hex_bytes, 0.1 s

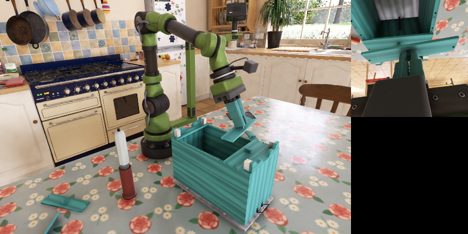R 168 245 531, 32 91 -27, 65 0 76, 7. Camera 500, -2 39 92, 100 5 0

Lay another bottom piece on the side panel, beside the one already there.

8467C688081E80985AFFF
